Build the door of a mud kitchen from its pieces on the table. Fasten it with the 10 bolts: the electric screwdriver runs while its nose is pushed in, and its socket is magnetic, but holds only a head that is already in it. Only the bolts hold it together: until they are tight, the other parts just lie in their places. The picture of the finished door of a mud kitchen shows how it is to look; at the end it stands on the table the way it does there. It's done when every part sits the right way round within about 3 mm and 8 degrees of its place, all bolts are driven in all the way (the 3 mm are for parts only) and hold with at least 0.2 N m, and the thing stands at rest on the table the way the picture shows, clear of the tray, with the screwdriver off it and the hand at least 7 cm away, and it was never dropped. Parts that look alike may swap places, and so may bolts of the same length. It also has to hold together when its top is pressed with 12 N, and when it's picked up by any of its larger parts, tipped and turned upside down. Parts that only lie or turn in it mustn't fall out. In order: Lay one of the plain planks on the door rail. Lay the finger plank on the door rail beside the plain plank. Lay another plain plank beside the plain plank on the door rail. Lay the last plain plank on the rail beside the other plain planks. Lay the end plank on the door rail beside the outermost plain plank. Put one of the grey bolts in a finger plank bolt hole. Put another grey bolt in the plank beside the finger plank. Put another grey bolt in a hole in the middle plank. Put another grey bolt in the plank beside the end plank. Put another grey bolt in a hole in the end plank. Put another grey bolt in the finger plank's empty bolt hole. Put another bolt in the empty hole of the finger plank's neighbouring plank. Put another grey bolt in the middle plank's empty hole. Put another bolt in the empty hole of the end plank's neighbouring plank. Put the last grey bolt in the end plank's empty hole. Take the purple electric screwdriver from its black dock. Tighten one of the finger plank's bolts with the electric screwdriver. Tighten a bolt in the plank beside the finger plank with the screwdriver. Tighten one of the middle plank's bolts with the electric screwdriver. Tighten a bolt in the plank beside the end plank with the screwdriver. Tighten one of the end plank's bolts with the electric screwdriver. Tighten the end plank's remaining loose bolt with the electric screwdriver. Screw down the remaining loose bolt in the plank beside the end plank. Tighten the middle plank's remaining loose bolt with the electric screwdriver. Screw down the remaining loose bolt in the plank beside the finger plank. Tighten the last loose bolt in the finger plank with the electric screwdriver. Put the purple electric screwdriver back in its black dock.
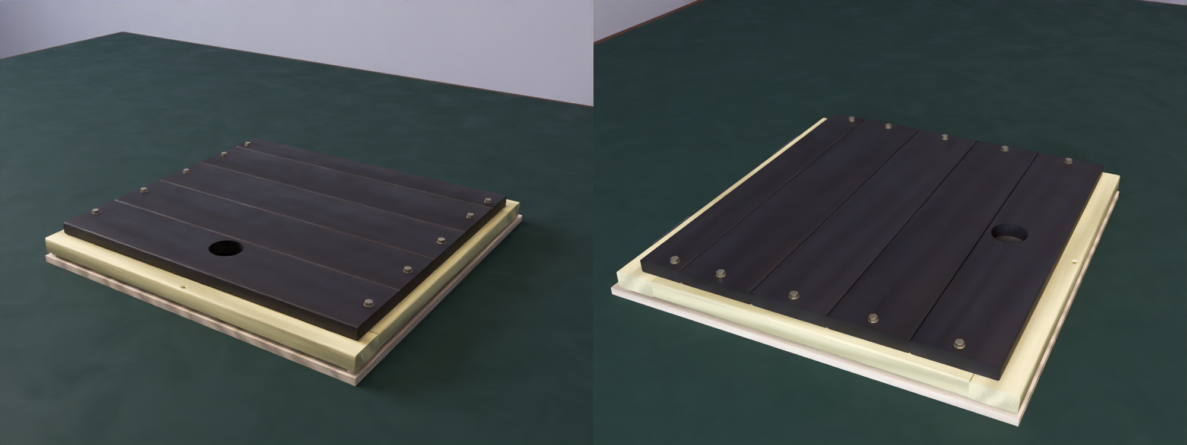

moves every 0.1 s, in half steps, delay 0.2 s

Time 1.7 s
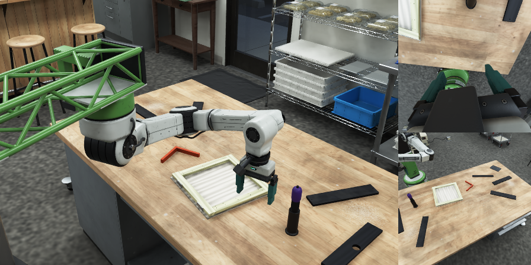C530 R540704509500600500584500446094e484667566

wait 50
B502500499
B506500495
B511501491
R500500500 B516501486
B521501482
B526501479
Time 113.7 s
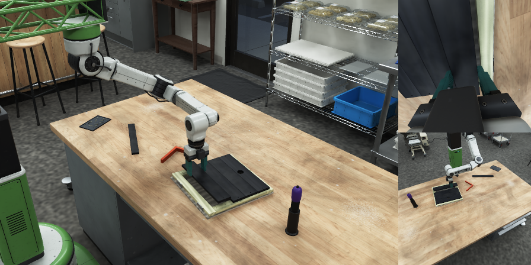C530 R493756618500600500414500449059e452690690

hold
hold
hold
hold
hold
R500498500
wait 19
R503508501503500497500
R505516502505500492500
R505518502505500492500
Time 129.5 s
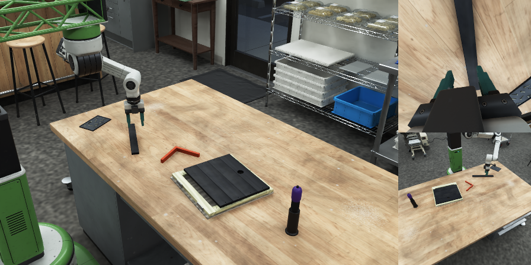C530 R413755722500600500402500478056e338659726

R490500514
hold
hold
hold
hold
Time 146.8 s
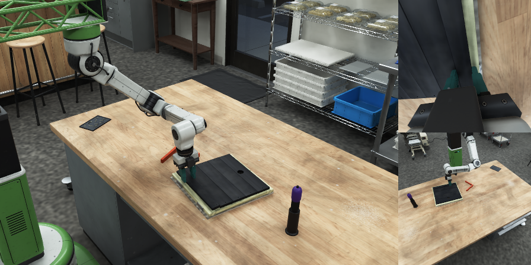C530 R485761612508600504414509449034e442706683

hold
hold
hold
hold
hold
hold
hold
hold
hold
hold
hold
hold
hold
R505500502
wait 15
R505500502502496499515
R505500502502496499509
hold
R503500503499496498500
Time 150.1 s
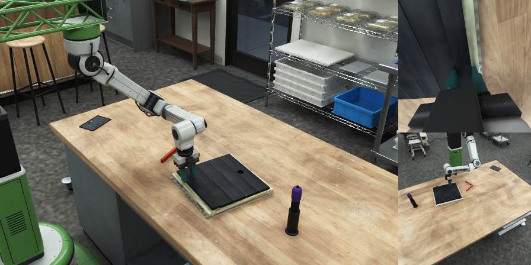C530 R485761612507600504414509449034e442706683

hold
hold
R501496497
R507490489
R513486478499500503465
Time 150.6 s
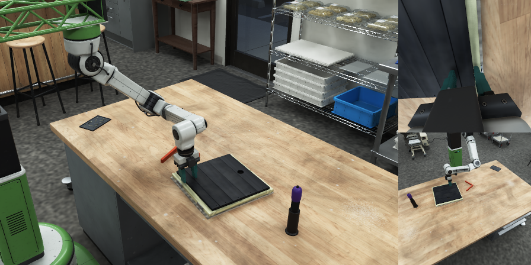C530 R485761612508600504415509448043e442706683

R522490462498500505500
R530496448496502506500
R532500443496502506500
R532500443496500506500
R528498449498500505500
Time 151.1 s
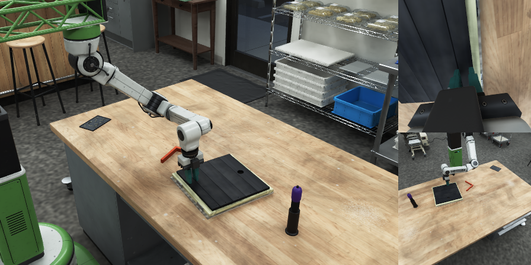C530 R491759603504600502415505448012e449704673

R523496459497502503500
R516502473e517488477
R509510484498500501500
R504512494
R501510497
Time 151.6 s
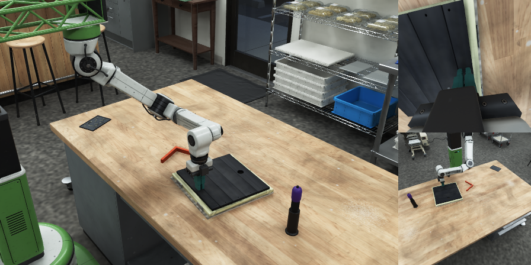C530 R497759593501600500414501449007e455701665

R500506500
hold
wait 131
R500488500
R500470500
R500454500
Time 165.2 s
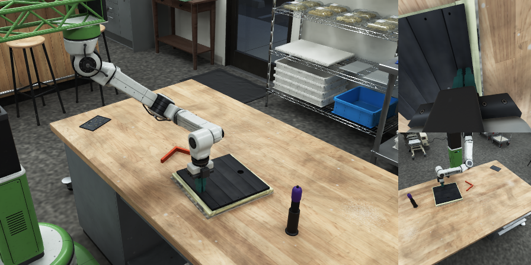C530 R497760592500600500414500449007e455701664

R499452498
R499462498
R497474499
R498486501
hold
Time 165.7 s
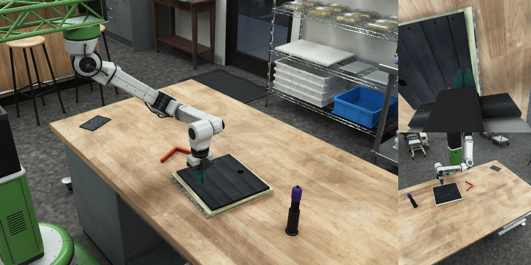C530 R497750592500600500414500449007e457698665

hold
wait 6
B500498500
B499489500
B499478500
B499472500
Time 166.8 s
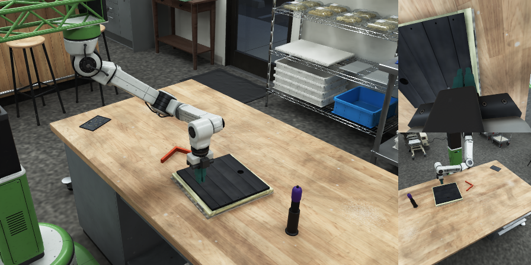C530 R498749591500600500414500449007e459698663

B499474500
B499483500
hold
hold
hold
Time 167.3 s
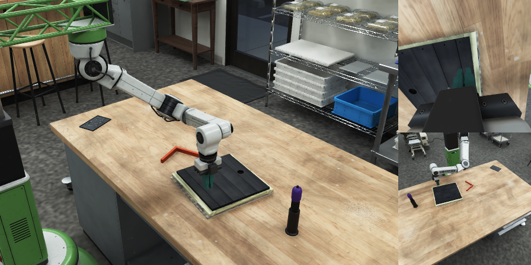C530 R505749582500600500414500449007e465698655

hold
hold
hold
hold
hold
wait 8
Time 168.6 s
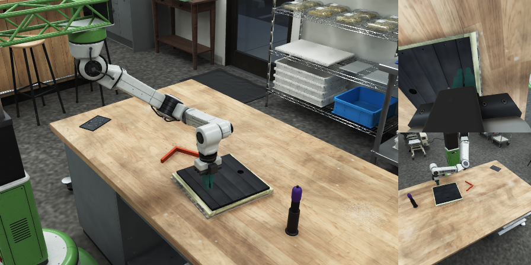C530 R505749582500600500414500449007e465698655

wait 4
R495500504500498500504
R482500520500494500500
R466500540501490502500
R448498562501486502500e461522561
R435496578503482501500e463504584
R430496588503480501500e464488599
R430500592503480503500e463478601
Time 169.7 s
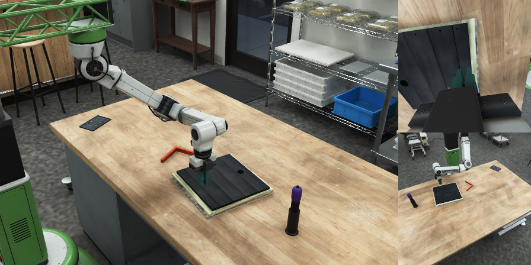C530 R496749592500600500419500442011e458701667

R429502590502480506500e452482595
R431502590502478506500
R431502590501478504500e435486584
R432502592503480503500e435472588
R428502593504480505500
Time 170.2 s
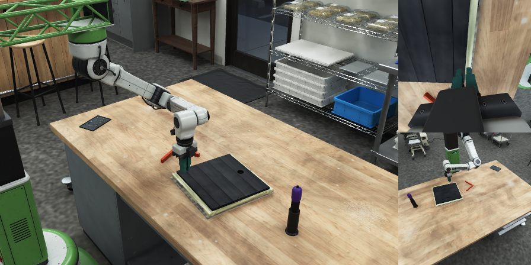C530 R478749615498600501432499427011e443698692

R425502592502478506500
R429500590501478504500e398482570
R432500592503480503500
R430500592503480503500
R429500590503480503500
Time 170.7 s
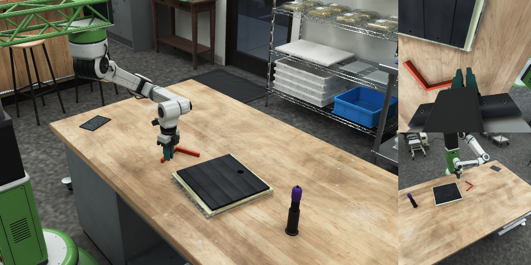C530 R459750639496600502447499416011e418692711

R428498589501480504500
R428498588501478504500
R430500588501478504500
R432502587501480504500e367456505
R430504588501480504500
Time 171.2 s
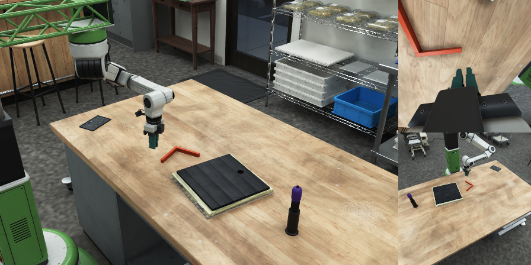C530 R440750663493600503464500407011e384681722

R427504591501480504500
R427504591501480504500
R426502589501480502500
R426502587501478502500
R428502587501478502500
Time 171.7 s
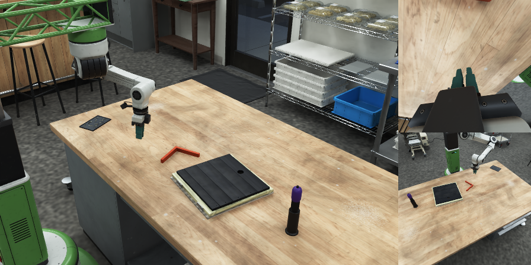C530 R423751684490599502480500402011e358670719

R430502588500480504500
R430502588500480504500
R430500588501480502500
R431500585501480502500
R431502585501480504500
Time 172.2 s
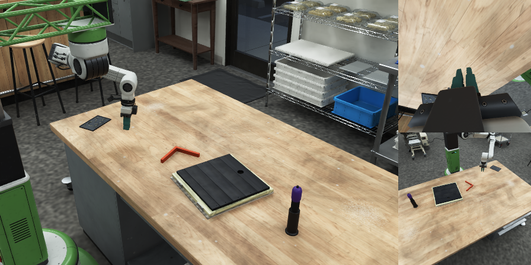C530 R402751710487599499501499400011e334657708

R431504585501478504500
R430504586501478502500
R431504585501480502500e488492490
R434504582501482502500
R437504579501482504500
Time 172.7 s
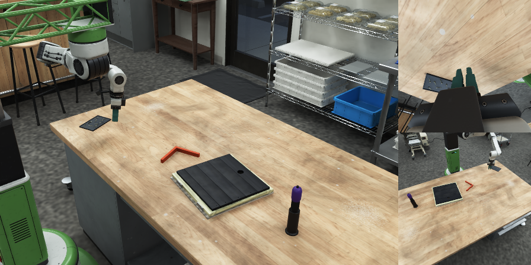C530 R385752730485599497518500402011e328654703

R446502567501484502500
R458502554501488502500
R471500536501492502500
R484500519501494502500
R492500507
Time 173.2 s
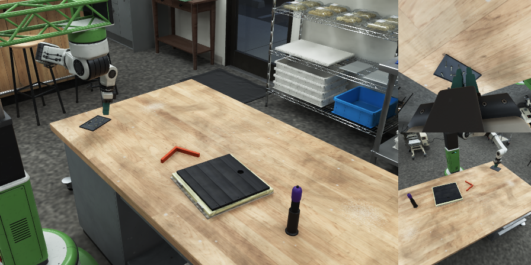C530 R369753750484599494533500406011e328655703

hold
hold
hold
hold
hold
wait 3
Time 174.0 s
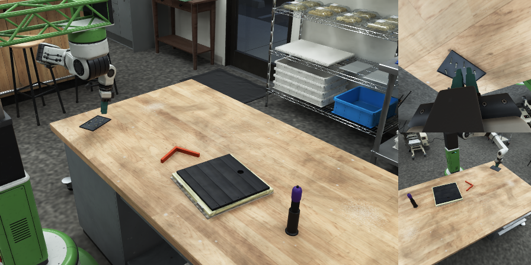C530 R368753752483598494535500406011e328655703

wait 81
R502502499502502493500
R503504501504504488500
R503504501508506480500e474510471
R505504502509508473500
R504506500510508469500
R504506500510508469500
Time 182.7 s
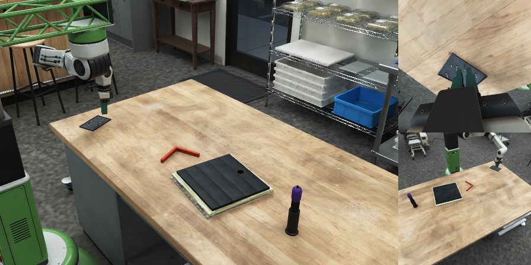C530 R368754752494600498532500405011e324657700

R504504500510508469500
R504504500510510469500
R504504500508508469500
R505504502507506472500
R503504501507506478500
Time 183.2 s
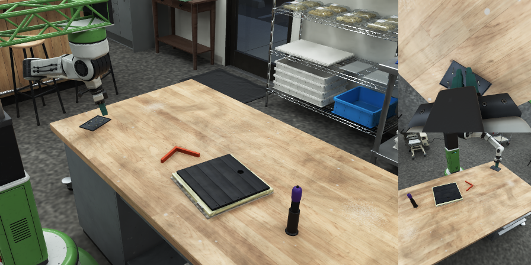C530 R370755752523597506524500403011e316666686

R503502501506506483500
R500500500504504488500e499514485
R502502499501502491500
hold
hold
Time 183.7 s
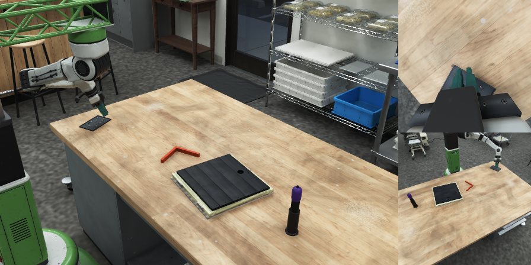C530 R370756753539592508519501402011e315675677

hold
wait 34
R497502499500500496500
R495506498501500487500
R490510497504500477500
R489512498508498469500
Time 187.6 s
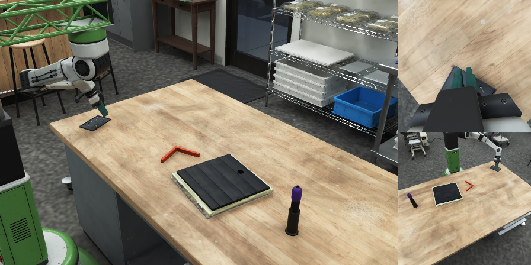C530 R370757752542590508519500402011e315678675

R487514499508498465500
R486516497506498466500
R488514496506498466500
R488512496507500467500
R488512496507500474500
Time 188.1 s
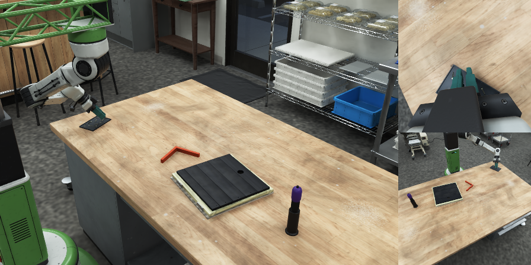C530 R367760752566574514520500402011e320694665

R490510497505500479500
R495510498503498486500
R498512501501498491500
R498514501500500496500e505504507
R498512501
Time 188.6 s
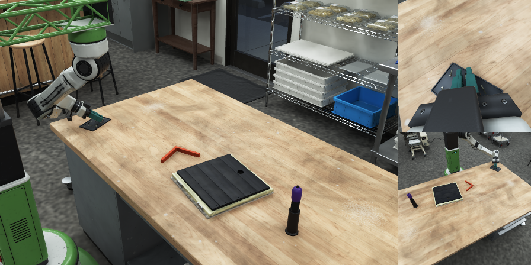C530 R364763751579559517521500402011e325701663

R498508501
hold
R502502499500500500489
hold
hold
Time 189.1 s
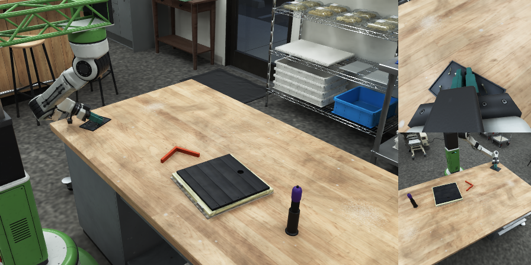C530 R364766751580557517521500402011e326702664

hold
hold
hold
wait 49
R500486500
R502464499499500503500
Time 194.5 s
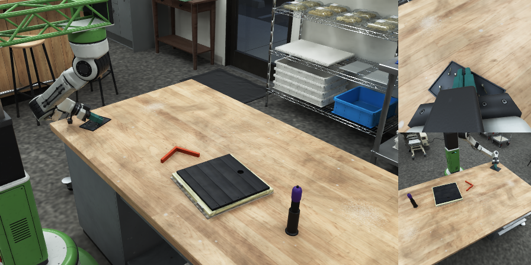C530 R364766751580557517521500402006e326702664

R522450496498500507500
R553450489496500517500
R581462483495500525500e467460493
R597478481494500530500
R603488479494500530500e479448540
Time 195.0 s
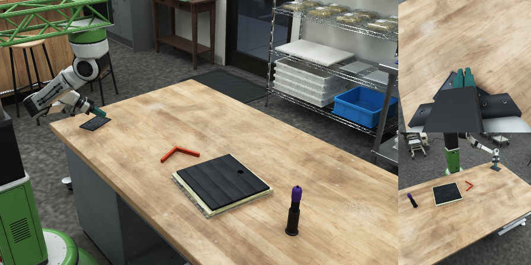C530 R374755749573567516521500402006e319695661

R601488479492500531500
R599486478492500531500
R600488478492500531500
R600490476493500533500
R597490475491498533500
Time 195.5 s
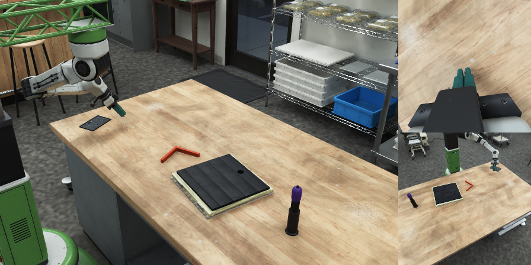C530 R401752744551585511521500402006e318680679

R597490473489496534500
R598490472489494534500e597460618
R599492468489492534500
R597494464489490534500
R597498462488490532500e640488584
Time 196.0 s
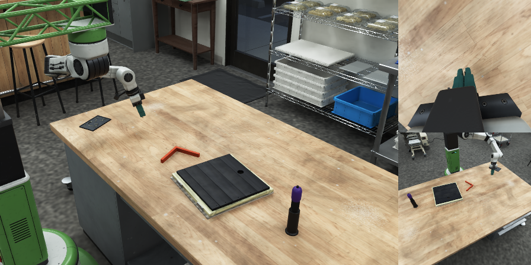C530 R427750736522597504525498403006e339668709

R596498460488488532500
R592498455487486535500
R588498450487486533500
R589498448486484531500e650506519
R591498445486482531500
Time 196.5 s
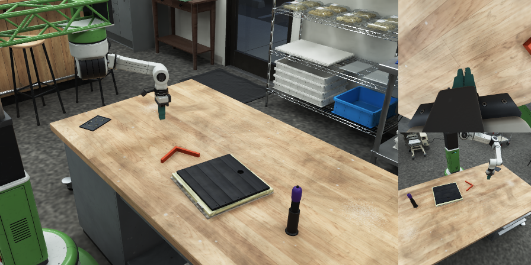C530 R450749726495600495535497406006e370667724

R592498442487478528500
R590498439490476525500
R587498436491474521500e616516474
R584500433489472517500
R581498430492468514500
